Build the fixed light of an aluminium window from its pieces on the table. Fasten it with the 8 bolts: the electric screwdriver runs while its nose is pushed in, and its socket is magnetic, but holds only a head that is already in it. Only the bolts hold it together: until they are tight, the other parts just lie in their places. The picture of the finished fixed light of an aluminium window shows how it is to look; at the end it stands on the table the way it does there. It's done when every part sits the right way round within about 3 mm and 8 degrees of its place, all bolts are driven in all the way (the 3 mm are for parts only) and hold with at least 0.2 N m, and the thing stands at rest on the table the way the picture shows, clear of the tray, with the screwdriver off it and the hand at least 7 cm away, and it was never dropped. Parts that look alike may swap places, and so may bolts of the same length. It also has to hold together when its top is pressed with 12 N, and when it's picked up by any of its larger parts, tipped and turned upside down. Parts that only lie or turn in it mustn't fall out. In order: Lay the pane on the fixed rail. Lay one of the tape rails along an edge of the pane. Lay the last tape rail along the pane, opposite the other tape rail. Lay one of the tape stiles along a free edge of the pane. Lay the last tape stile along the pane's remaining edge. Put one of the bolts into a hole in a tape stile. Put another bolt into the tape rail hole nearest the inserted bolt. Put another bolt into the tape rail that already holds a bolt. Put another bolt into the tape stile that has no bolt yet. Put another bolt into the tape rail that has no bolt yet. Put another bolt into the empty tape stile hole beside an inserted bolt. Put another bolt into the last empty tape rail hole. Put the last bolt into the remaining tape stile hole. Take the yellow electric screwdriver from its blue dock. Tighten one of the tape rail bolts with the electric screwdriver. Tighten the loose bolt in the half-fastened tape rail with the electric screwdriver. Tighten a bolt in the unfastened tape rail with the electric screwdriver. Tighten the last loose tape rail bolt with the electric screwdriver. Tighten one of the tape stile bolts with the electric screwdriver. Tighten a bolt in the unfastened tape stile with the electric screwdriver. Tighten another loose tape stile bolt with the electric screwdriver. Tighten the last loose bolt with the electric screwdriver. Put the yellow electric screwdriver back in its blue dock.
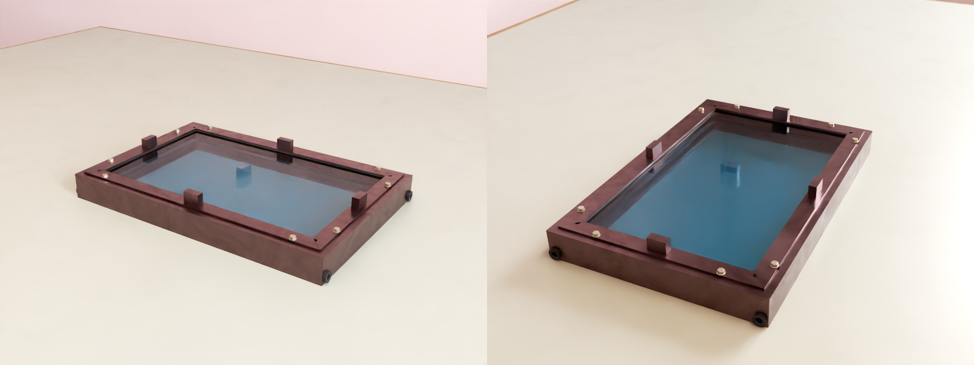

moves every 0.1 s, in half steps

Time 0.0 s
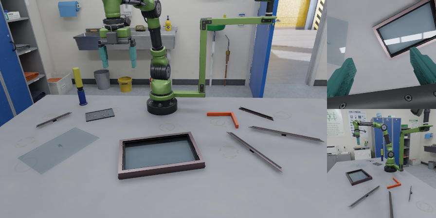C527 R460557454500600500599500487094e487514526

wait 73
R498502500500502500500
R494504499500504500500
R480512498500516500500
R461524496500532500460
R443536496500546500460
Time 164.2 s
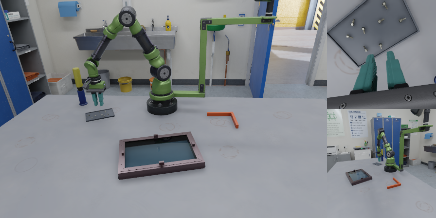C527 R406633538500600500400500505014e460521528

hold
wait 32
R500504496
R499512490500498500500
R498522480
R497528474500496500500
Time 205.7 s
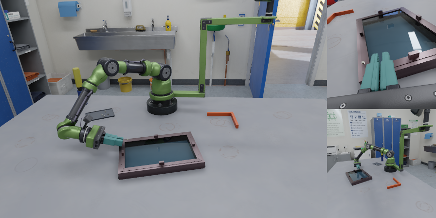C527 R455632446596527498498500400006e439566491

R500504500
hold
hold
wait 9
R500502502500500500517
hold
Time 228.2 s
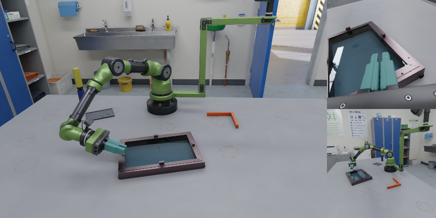C527 R461626424594527479478500403006e446564485

hold
hold
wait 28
R499502494
R498504486
R495506474
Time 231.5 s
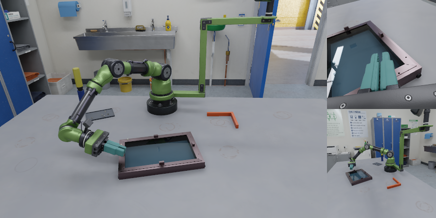C527 R461627422594527479478500402006e446566485

R490508467
R491510473
R494510483
R497510490
R500508496
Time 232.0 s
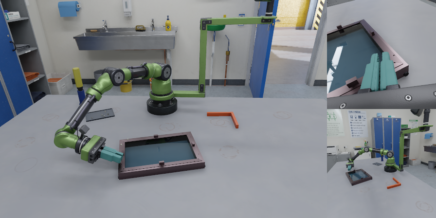C527 R459629417594527479478500402006e445574482

R502508498
R502506498
R502504498
R502504498
R500506500
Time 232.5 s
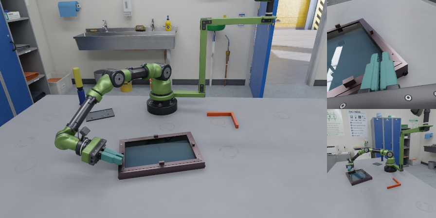C527 R460631416594527479478500403006e446576482

hold
R500504500
hold
hold
R500500500
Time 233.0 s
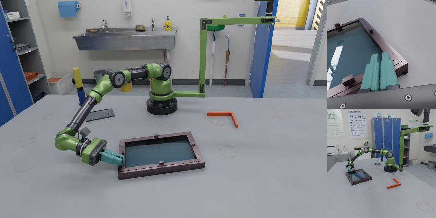C527 R460632416594527479478500403006e446576482

hold
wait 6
R500502502500500500517
hold
hold
hold
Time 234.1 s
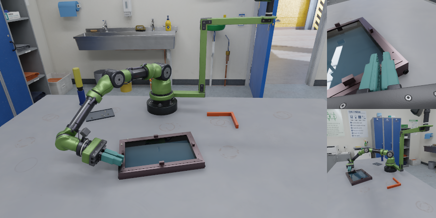C527 R460632416594527479478500403016e445576482

hold
hold
hold
hold
hold
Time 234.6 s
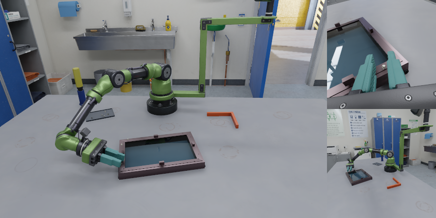C527 R460632416594527479478500403023e445576482

hold
hold
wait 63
R500494500
R500484500
R498476504498500502500
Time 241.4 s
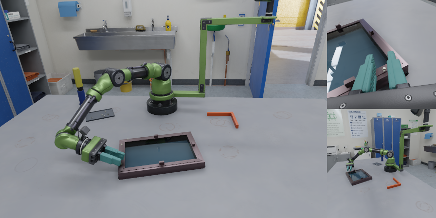C527 R460630416594527479478500403023e446575482

R495470513495498507500
R490476533487494514500
R479490559479488525500
R469500580472482533490
R464504593466478538500
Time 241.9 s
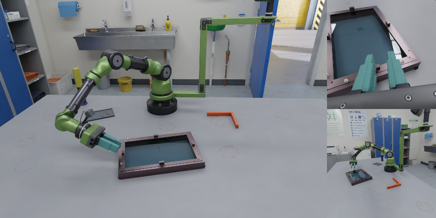C527 R454626431588543481490478403023e445559489

R461506597466474540500
R461504597468470540500
R463502599470466540500
R463502601470464540500
R463504601472462539500
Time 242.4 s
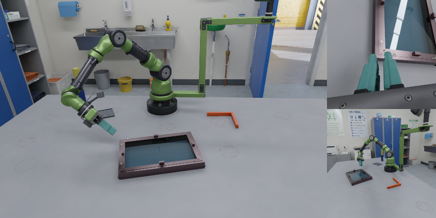C527 R444627459571569487531454417013e448539504

R461506601476460539500
R459506599480458537500
R459506599482456536500
R459506597484454534500
R459506597486454534500
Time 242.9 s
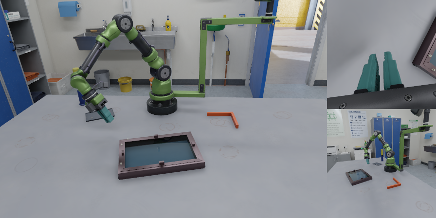C527 R434629486547588497575459448013e455526517

R459504597488452534500
R457500598492450531500
R457500600495450531500e537476526
R461500601499450530500
R461502597501450528500e535482520
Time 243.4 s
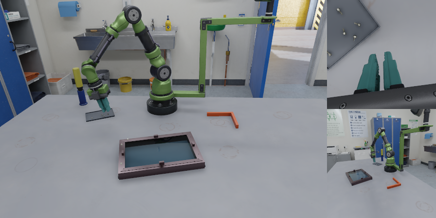C527 R423629514518598506598483492013e464519527

R457504596503450528500
R461508583505454526500
R470512568506464519500e507496505
R479514545505476511500
R490516521505488506500
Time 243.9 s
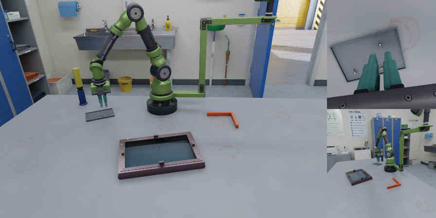C527 R414632532497599512597500526013e468517530

R497512508
R498506502500500502500
hold
hold
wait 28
R498502502
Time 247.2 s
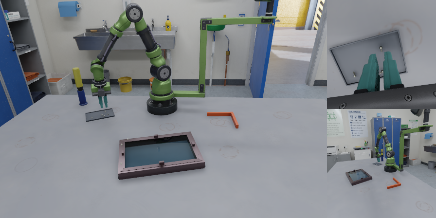C527 R414633533496599513596500526013e467517530

R497506506
R496516515
R492526521500502500500e476512485
R492526521
R496520515
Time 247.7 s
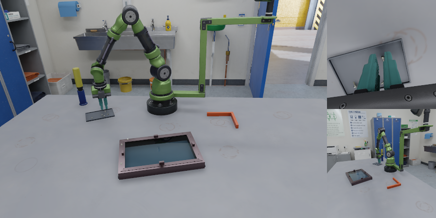C527 R413638537496599513597500526013e462519528

R499518508500502500500e486508487
R500516504
R502510500
R502506500
R500504500
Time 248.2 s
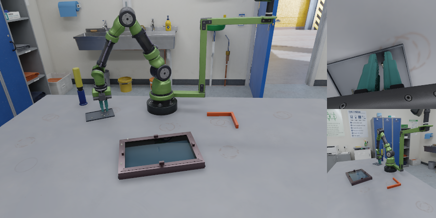C527 R413642538496599513597500525013e459521526

R500504500
R500504500
R502504500
hold
hold
R502502502500500500487
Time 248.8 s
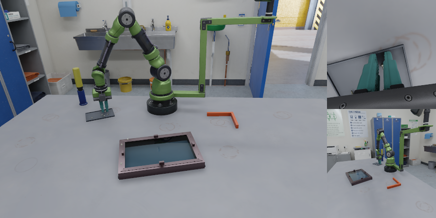C527 R413642538496599513597501525013e459521526

hold
hold
hold
hold
hold
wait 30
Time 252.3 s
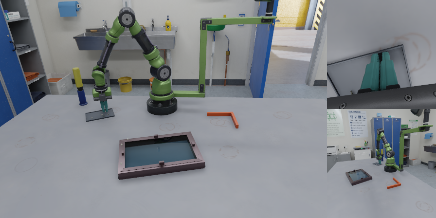C527 R413642538496599513597501525006e459521526

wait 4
R500500500
R500492502
R500480500500500498500
R503468492500504496500
R509464477497512494500
